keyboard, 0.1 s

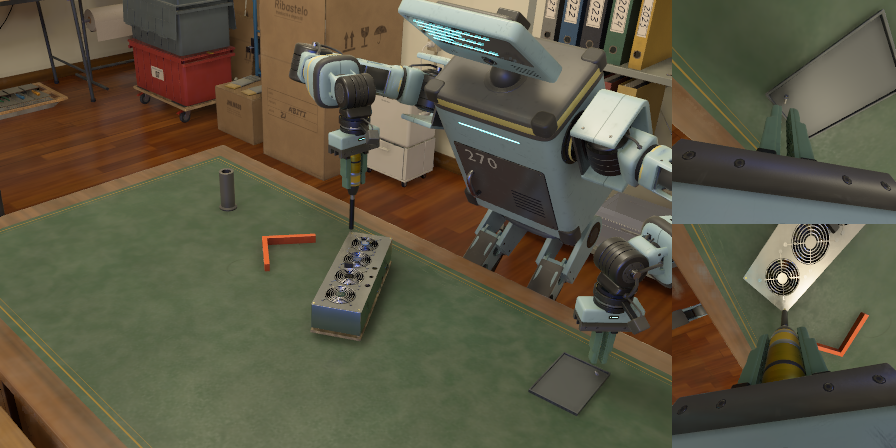R 54 711 1502, 2 100 -2, -78 0 -62, 32. L 515 878 1098, 0 100 0, -100 0 0, 8. Base. Camera 918, 1 48 88, 100 -2 0

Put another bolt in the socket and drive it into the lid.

R> f2 x32 L> z10
